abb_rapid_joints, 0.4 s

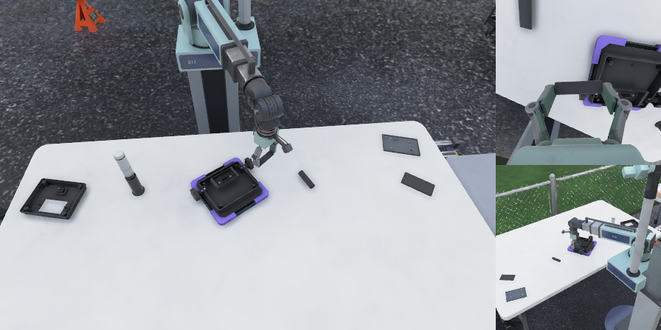R joints -20 84 59 57 -1 -83 -22, 595 189 125, 2 -1 -100, 66 -75 2, 79. Torso joints 685. Base. Camera 1258 71 949, -61 5 -79, 9 100 0
MoveAbsJ [-19.6,83.7,59.1,57.0,-0.8,-82.8,-21.9], vmax, fine, tool0;
g_MoveTo 78.9;
Set_torso [685.0];
Set_base [0.0,0.0,0.0];

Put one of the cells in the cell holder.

MoveAbsJ [-8.6,82.8,57.6,55.6,-1.3,-83.3,-25.3], vmax, fine, tool0;
g_MoveTo 69.8;
